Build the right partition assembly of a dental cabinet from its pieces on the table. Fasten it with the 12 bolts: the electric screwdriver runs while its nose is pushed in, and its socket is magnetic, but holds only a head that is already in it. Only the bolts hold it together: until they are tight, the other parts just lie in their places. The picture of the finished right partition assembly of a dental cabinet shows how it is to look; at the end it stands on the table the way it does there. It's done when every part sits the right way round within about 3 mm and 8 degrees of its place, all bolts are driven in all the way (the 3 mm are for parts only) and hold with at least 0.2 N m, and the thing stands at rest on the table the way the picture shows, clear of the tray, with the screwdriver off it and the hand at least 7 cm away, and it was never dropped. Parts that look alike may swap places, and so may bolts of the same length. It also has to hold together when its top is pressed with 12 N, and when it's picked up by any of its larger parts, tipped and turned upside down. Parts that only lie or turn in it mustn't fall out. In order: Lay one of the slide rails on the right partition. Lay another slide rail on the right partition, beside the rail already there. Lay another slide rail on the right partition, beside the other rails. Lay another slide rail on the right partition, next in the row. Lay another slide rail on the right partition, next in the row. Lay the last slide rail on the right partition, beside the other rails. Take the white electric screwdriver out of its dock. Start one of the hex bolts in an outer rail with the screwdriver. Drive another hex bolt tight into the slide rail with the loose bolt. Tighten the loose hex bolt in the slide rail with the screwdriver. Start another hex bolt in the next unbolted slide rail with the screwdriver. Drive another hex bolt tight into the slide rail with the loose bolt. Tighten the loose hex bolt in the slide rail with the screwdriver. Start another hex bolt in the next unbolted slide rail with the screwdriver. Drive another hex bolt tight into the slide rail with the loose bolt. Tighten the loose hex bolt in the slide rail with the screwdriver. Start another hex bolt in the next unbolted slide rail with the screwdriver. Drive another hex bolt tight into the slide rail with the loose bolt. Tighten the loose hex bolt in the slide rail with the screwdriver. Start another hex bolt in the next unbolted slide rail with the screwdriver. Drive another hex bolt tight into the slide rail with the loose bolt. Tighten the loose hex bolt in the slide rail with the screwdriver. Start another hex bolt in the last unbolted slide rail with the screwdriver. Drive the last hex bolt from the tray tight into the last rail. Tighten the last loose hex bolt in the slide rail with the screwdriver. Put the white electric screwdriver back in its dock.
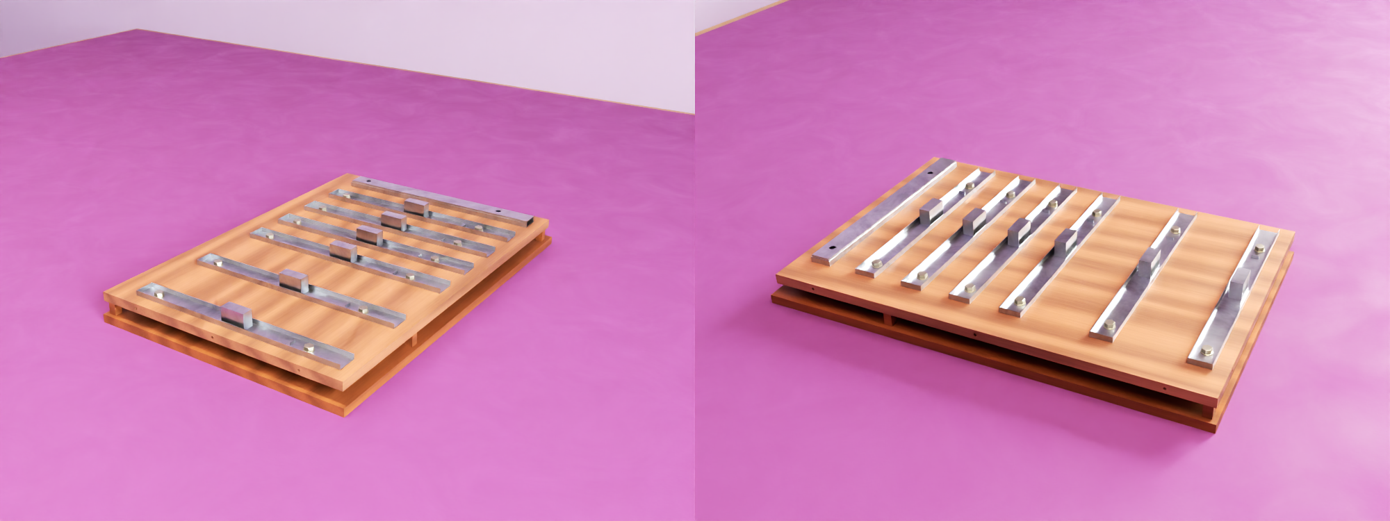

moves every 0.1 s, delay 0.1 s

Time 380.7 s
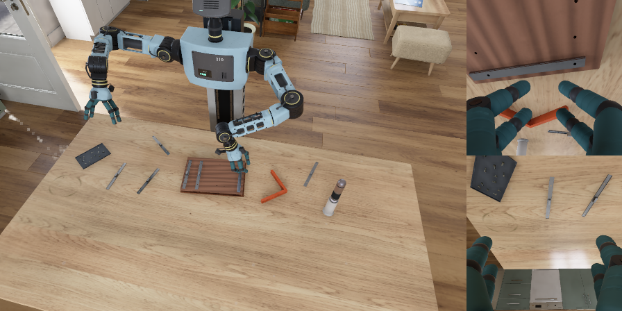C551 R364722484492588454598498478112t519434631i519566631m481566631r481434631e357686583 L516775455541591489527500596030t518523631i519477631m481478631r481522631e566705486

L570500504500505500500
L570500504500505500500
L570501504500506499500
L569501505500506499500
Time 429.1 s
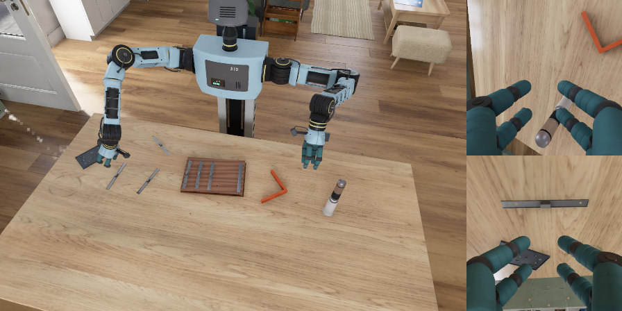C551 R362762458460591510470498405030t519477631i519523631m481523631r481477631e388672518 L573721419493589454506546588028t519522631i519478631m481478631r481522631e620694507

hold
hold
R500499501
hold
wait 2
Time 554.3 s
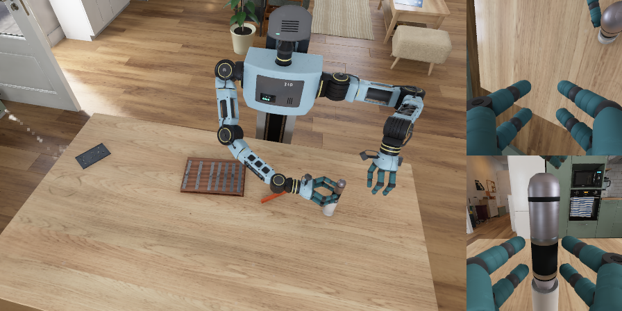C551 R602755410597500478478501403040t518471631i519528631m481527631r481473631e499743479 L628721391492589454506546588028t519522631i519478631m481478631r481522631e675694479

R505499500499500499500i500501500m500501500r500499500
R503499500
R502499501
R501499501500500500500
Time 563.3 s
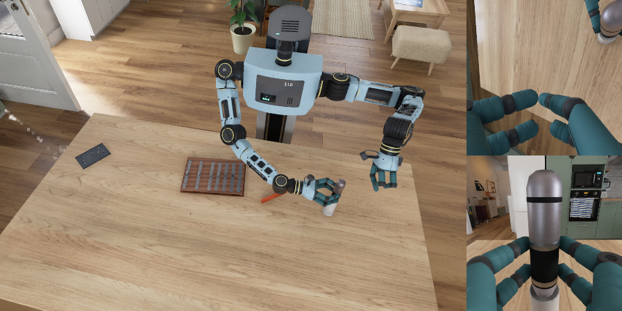C551 R604755409597499478478500403026t518479630i519522630m481521631r481479630e502743479 L628721391492589454506546588000t502500632i519487607m481487608r481513608e675694479

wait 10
Rt500520493
hold
hold
hold
hold
hold
hold
hold
hold
R499493501 L498496502501501501500
R499482501500500501500 L497490503502503503500
R499467501e484488488 L494481504505505505500
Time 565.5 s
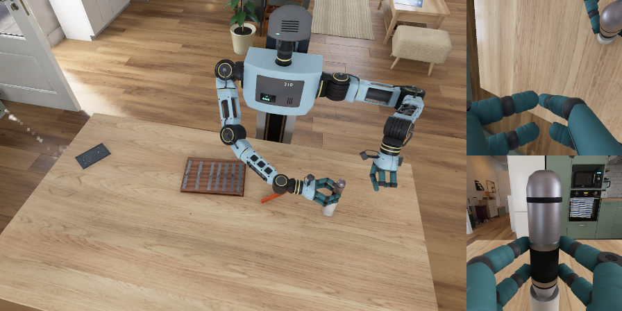C551 R604754409597499478478500403026t518479630i519522630m481521631r481479630e502743479 L628721391492589455507546589000t501500632i519487605m481487606r481513606e675694479

R500455502499500501500 L490473506507507507500
R500449502 L486466508509509510500
R500446502 L481463509511512512500
R499446504498499500500 L477463511513513514500
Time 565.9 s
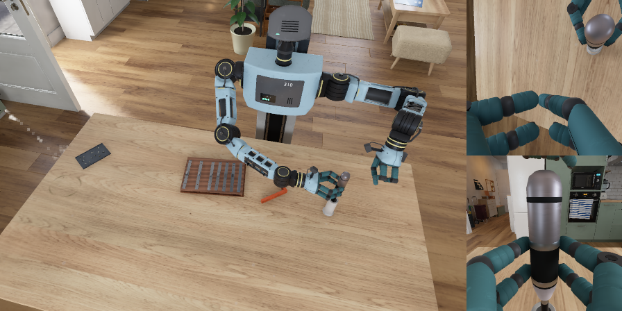C551 R604741409597501477477500403026t518479630i519522630m481521631r481479630e496738474 L624712393480591463510539592000t501500632i519487605m481487606r481513606e674693476

R497446508495497500500e484472483 L473467514514514515500
R493450516488492499500 L469472516515515515500
R486458530479486499500 L466478518515516516500
R478467541472481498500m500467483 L463484519515516516500
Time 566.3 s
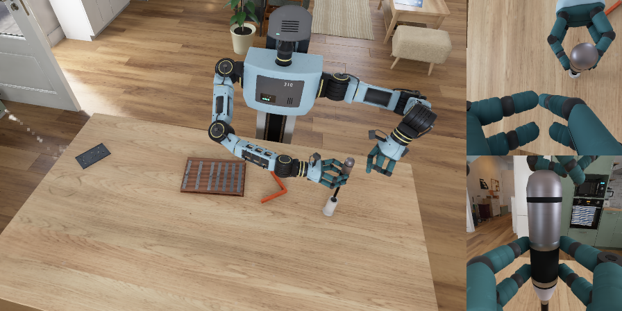C551 R603724412598499482482492402026t518479630i519522630m481521631r481479630e490730469 L615702398460590483520526594000t501500632i519487605m481487606r481513606e670690468

R470474548467478498500 L461491520516516516500
R464481549465477497500e477508509 L460499520516515516500
R459486548464476497500 L460506519516515517500
R454491546464476497500 L462513519515515516500
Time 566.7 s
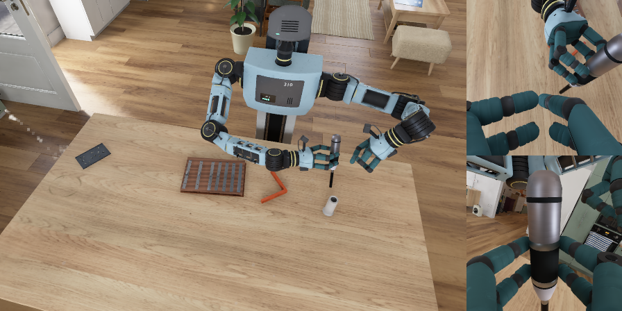C551 R594715428600496507504457410026t518479631i519521630m481521631r481479630e482731471 L601699405444582508533514593000t501500632i519487605m481487606r481513606e666690462

R451496544464476498500 L464519518514514516500e493509490
R448501541464476498500 L467525517514514515500
R447506538464475498500 L469530516513513514500
R446511534464475498500 L472535515513512513500
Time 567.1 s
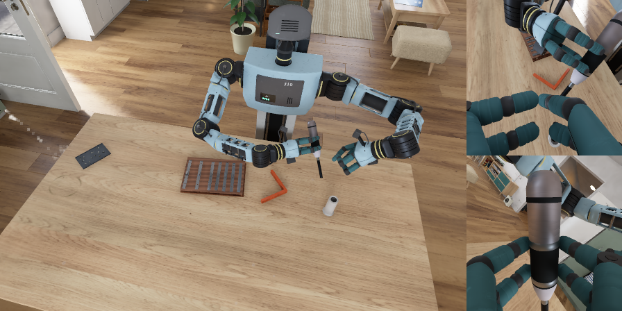C551 R578715443594503533524425438026t518479631i519521630m481521631r481479630e473732475 L589705411434568531547506588000t501500632i519487605m481487606r481513606e663693458

R445514529464475498500e480494504 L475538513512511513500
R445517523464475498500 L479540511511511512500
R447519517465475498500 L481542510510510511500e488520489
R450521510465476499500 L484542509510509510500
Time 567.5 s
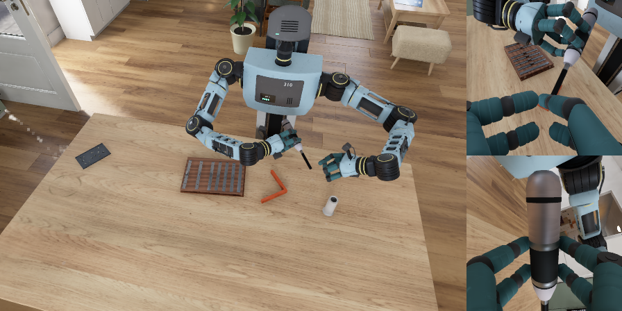C551 R559720452583519553533407482026t518479631i519521630m481521630r481479630e466731477 L581718415430553548558502581000t501500632i519487605m481487606r481513606e660700455

R453523504465476499500 L486540508509508509500
R460522499467478499500e494487497 L489536506507507508500
R468519496472481499500 L492529505505506506500
R478514496480485499500 L495521504503504504500
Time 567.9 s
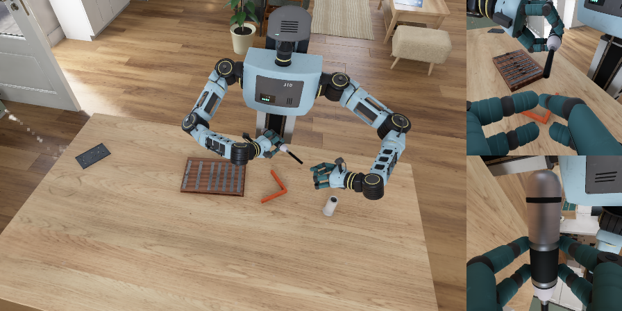C551 R544728454569540561531409526026t518479631i519521630m481521630r481479630e462728477 L577730418430540560565500576000t501500632i519487605m481487606r481513606e656706452

R487508497 L497512503
hold
hold
R499500502499499500500
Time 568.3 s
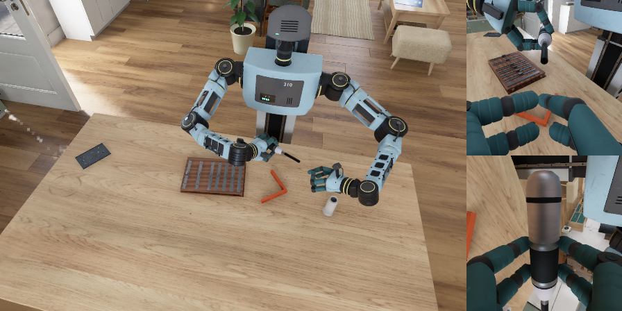C551 R540732452563548561527413541026t518479631i519521630m481521630r481479630e462726477 L576734418431536563567500574000t501500632i519487605m481487606r481513606e654709450

hold
hold
R499499501
hold
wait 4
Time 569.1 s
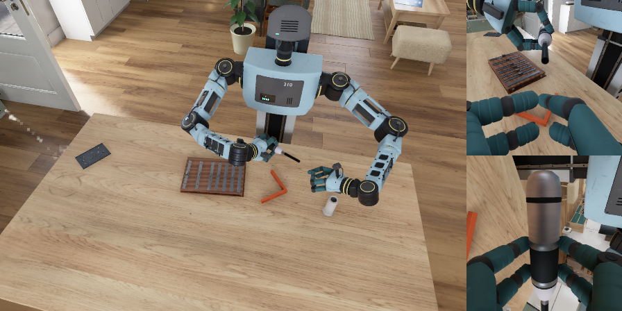C551 R540732452562548562527413541026t518479631i519521630m481521630r481479630e462726476 L576735418431537562567501574000t501500632i519487605m481487606r481513606e654709450

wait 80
R500499502500502500500
R503498506502507499500 L497495501497503498500
R507498510504514497500 L494491499493507496500
R511499514507523495500 L488487497488511494500
R514501516510530494500 L482484496484515492500
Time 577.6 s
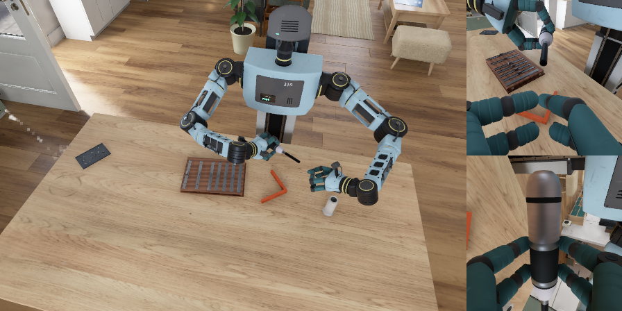C551 R542732454569546556529412536026t518479631i519521630m481521630r481479630e460727479 L575733418435541564571502571000t501500632i519487605m481487606r481513606e653708449

R516503513512535493500e471518543 L476483494482517491500
R518504509512537492500 L472484493480519490500
R518506502512538491500 L469488491479519489500
R518508497512538491500 L467492490478520489500
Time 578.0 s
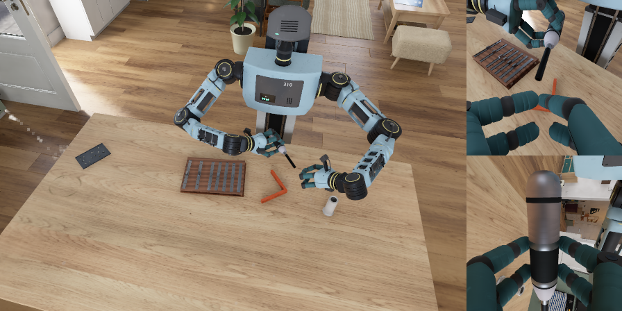C551 R549733457589535530532406513026t518479631i519521630m481521630r481479630e451733492 L568729416453560565584507554000t501500632i519487605m481487606r481513606e643704442

R518510491512537492500 L465496490478520489500
R517511487512535492500 L464501490478520489500
R515510484510532493500 L463507489478520489500e447479489
R512510484509528494500e498503510 L462512489478520489500
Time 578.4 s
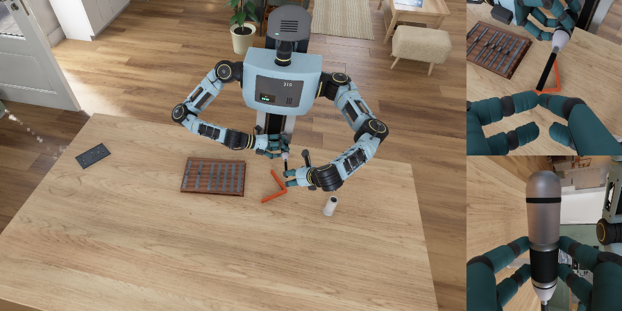C551 R556737453597525495524404487026t518479631i519521630m481521630r481479630e446737503 L557729412476579556595506532000t501500632i519487605m481487606r481513606e627698435

R511510484507525494500 L462518489478520490500e446485496
R509511484507522495500 L462525489478520490500
R509509483506520495500 L464529489478519490500
R509509483506520495500 L467535491478519490500
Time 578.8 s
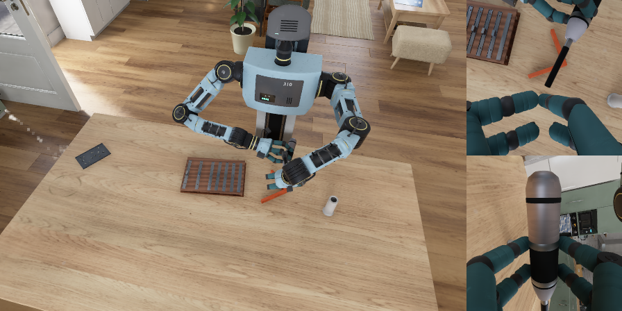C551 R559740446593521469513404473026t518479631i519521630m481521630r481479630e447739506 L545736408497592539600499508000t501500632i519487605m481487606r481513606e609693433

R509511482506520495500 L472539492479518491500
R509512480506521496500 L475542494481517492500
R509515477507522496500 L479545495482516492500
R509517474507524495500 L482546495483515493500
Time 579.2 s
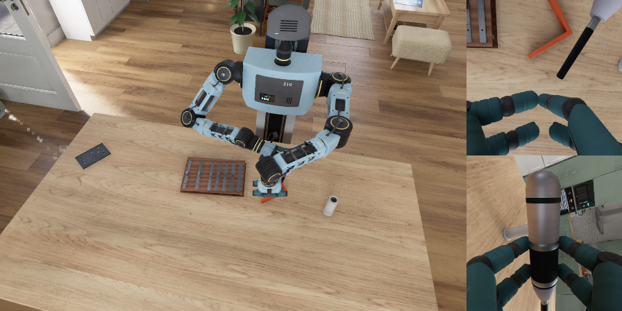C551 R562744439585520451501406465026t518479631i519521630m481521630r481479630e455748510 L535749404513598517599488489000t501500632i519487605m481487606r481513606e595694435

R509520470508526495500 L485546497485514494500
R508523469509528495500 L488544498487512495500e482513506
R507524470509527495500e574525528 L492537499489510496500
R505521475507523496500 L495529500491507497500e490510504
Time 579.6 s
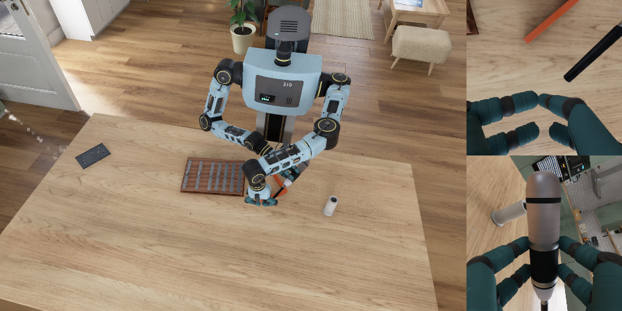C551 R565751428569521431485410458026t518479631i519521630m481521630r481479630e475761519 L531764403522597498595478477000t501500632i519487605m481487606r481513606e587698437

R504513484505516497500i499469484 L498517501
Ri499469484m499468483 L499510502497502499500
Ri499469484m499468483 L500503501
R500500500
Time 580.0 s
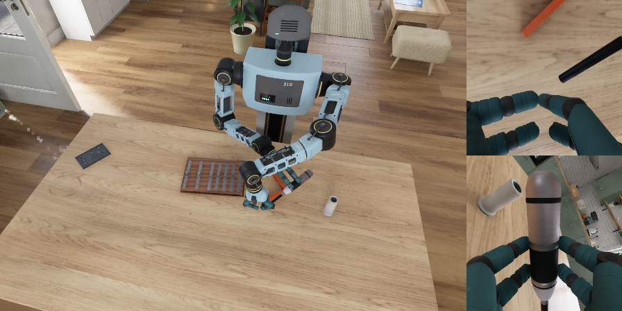C551 R566756422557523421475413457026t518479631i519521630m481521630r481479630e491764525 L530770402524597491593474474000t501500632i519487605m481487606r481513606e585701438

Rm499468484
Ri499469485m499468484
Ri499469485m499468484
Ri499469485m499468484 B500499500
Ri499469485m499468484 B499495500
Ri499469485m499468484 B498490500
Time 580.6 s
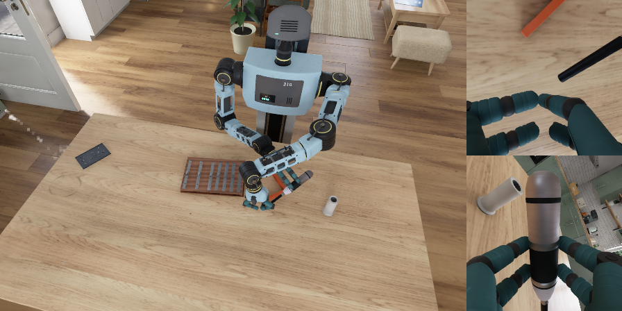C551 R566756422557523421475413457026t518479631i519521630m481521630r481479630e492764525 L530770402524597491593474474000t501500632i519487605m481487606r481513606e585701438

Ri499469485m499468484 B497484500
Ri499469485m499468484 B496479500
Ri499469485m499468484 B494474500
Ri499469485m499468484 B493469500
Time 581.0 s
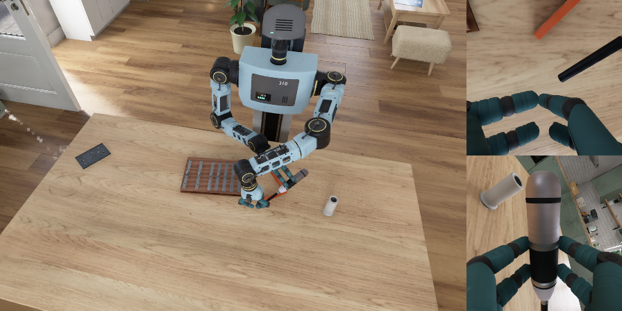C551 R560756424557523421475413457026t518479631i519521630m481521630r481479630e486764528 L524770405524597491593474474000t501500632i519487605m481487606r481513606e579701441

Ri499469485m499468484 B493464500
Ri499469485m499468484 B492460500
R499499501i499469485m499468484 B491456500
Ri499469485m499468484 B490452500
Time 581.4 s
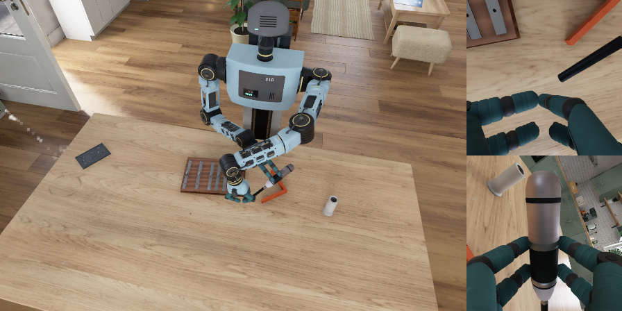C551 R546756431557523421475413457026t518479631i519521630m481521630r481479630e471764535 L510770411524597491593474474000t501500632i519487605m481487606r481513606e564701448

Ri499469485m499468484 B489448500
Ri499469485m499468484 B488444500
Ri499469485m499468484 B488441500
Ri499469485m499468484 B488438500
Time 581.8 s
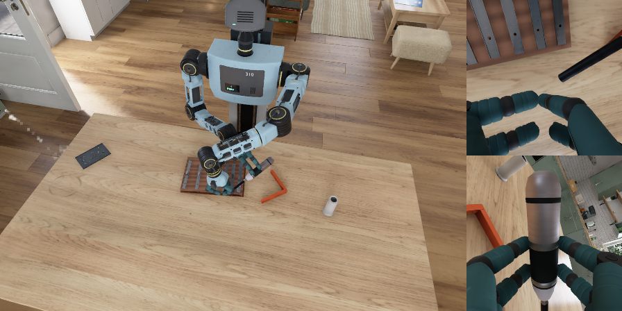C551 R525756441557523421475413457026t518479631i519521630m481521630r481479630e450764545 L488770421524597491593474474000t501500632i519487605m481487606r481513606e543701458

Ri499469485m499468484 B487435500
Ri499469485m499468484 B486433500
Ri499469485m499468484 B486432500
Ri499469485m499468484 B486431500
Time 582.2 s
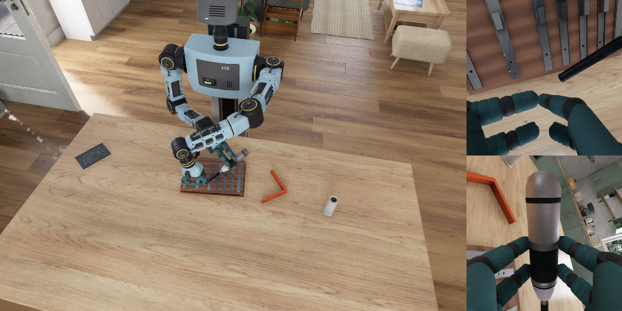C551 R498756453557523421475413457026t518479631i519521630m481521630r481479630e424764557 L462770433524597491593474474000t501500632i519487605m481487606r481513606e517701470

Ri499469485m499468484 B486430500
Ri499469485m499468484 B485429500
Ri499469485m499468484 B485428500
Ri499469485m499468484 B485429500
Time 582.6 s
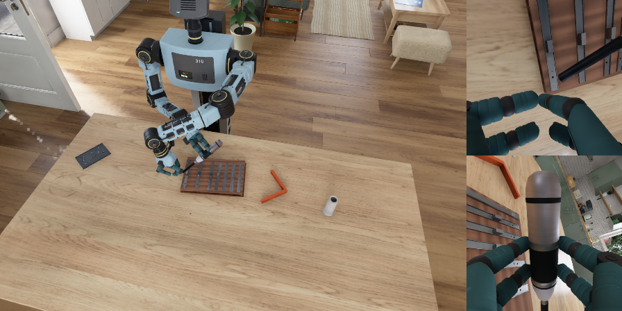C551 R469756466557523421475413457026t518479631i519521630m481521630r481479630e395764570 L433770446524597491593474474000t501500632i519487605m481487606r481513606e488701483

Ri499469485m499468484 B486430500
Ri499469485m499468484 B486431500
Ri499469485m499468484 B486432500
Ri499469485m499468484 B486434500
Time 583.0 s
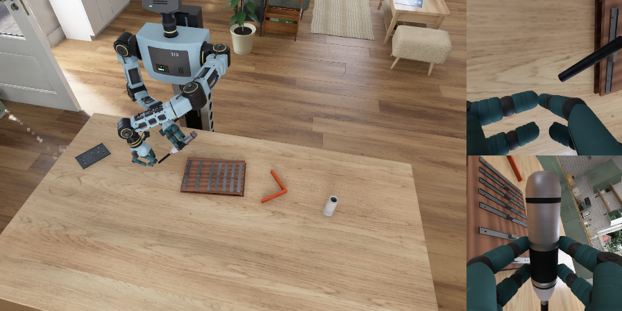C551 R440756479557523421475413457026t518479631i519521630m481521630r481479630e366764583 L404770460524597491593474474000t501500632i519487605m481487606r481513606e459701496

Ri499469485m499468484 B487436500
Ri499469485m499468484 B488439500
Ri499469485m499468484 B488442500
Ri499469485m499468484 B489445500
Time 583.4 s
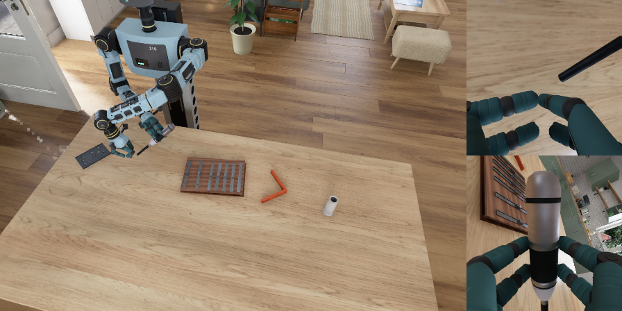C551 R413756492557523421474413457026t518479631i519521630m481521630r481479630e339764595 L377770472525596491593474474000t501500632i519487605m481487606r481513606e432701508

Ri499469485m499468484 B490448500
Ri499469485m499468484r499531484 B490452500
Ri499469485m499468484r499531484 B491457500
Ri499469485m499468484r499531484 B492461499
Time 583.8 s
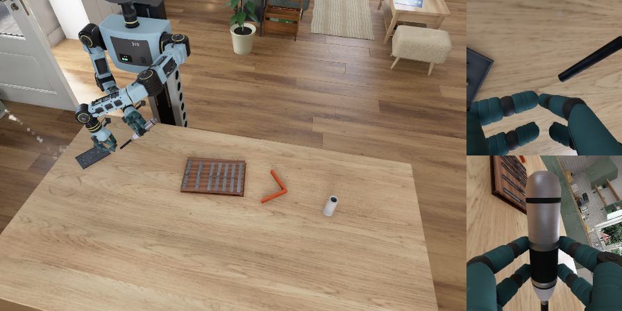C551 R392756501557523421474413457026t518479631i519521630m481521630r481479630e318764605 L355770482525596491593474474000t501500632i519487605m481487606r481513606e411701518

Ri499469485m499468484r499531484 B493465499
Ri499469485m499468484r499531484 B494470500
Ri499469485m499468484r499531484 B495476501
Ri499469485m499468484r499532484 B496481500
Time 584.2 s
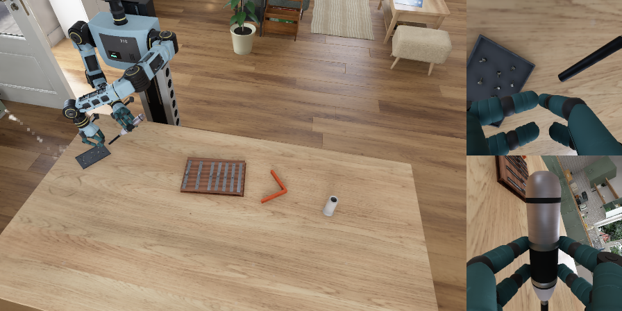C551 R377756508557523421474413457026t518479631i519521630m481521630r481479630e303764611 L341770488525596491593474474000t501500632i519487605m481487606r481513606e396701524

Ri499469485m499468484r499532484 B497486500
Ri499469485m499468484r499531484 B498491500
Ri499469485m499468484r499531484
Ri499469485m499468484r499532484
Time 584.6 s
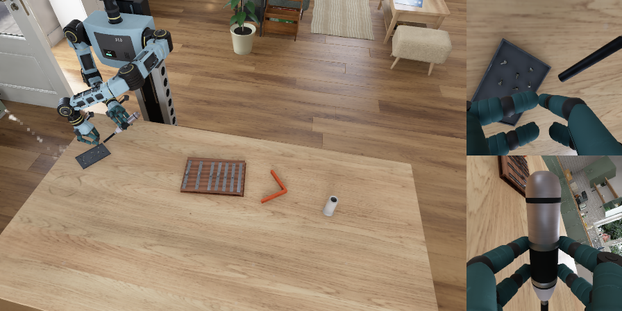C551 R371756511557523421474413457026t518479631i519521630m481521630r481479630e297764614 L335770491525596491593474474000t501500632i519487605m481487606r481513606e390701527

Ri499469485m499468484r499532484
Ri499469485m499468484r499532484
Ri499469485m499468484r499531484
Ri499469485m499468484r499532484
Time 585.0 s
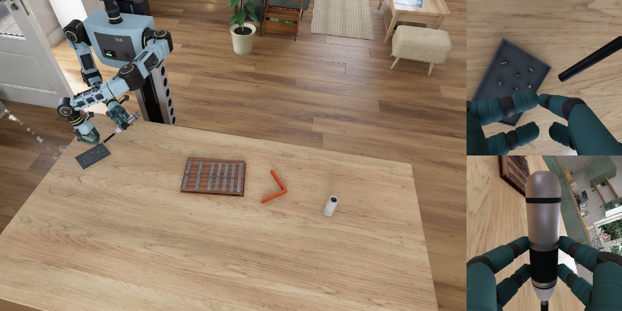C551 R371756511557523421475413457026t518479631i519521630m481521630r481479630e297764614 L335770491524597491593474474000t501500632i519487605m481487606r481513606e390701527

Ri499469485m499468484r499532484
Ri499469485m499468484r499532484
Ri499469485m499468484r499532484
Ri499469485m499468484r499532484
Ri499469485m499468484r499532484
Ri499469485m499468484r499532484
Ri499469485m499468484r499532484
Ri499469485m499468484r499532484
Ri499469485m499468484r499532484
Ri499469485m499468484r499532484
Ri499469485m499468484r499532484
Ri499469485m499468484r499532484
Ri499469485m499468484r499532484
Ri499469485m499468484r499532484
Ri499469485m499468484r499532484
Ri499469485m499468484r499532484
Ri499469485m499468484r499532484
Ri499469485m499468484r499532484
Ri499469485m499468484r499532484
Ri499469485m499468484r499532484
Ri499469485m499468484r499532484
Ri499469485m499468484r499532484
Ri499469485m499468484r499532484
Ri499469485m499468484r499532484
Ri499469485m499468484r499532484
R498505502499500500500i499469485m499468484r499532484 L499506502
R496514504498500499500i499469485m499468484r499532484 L498518503
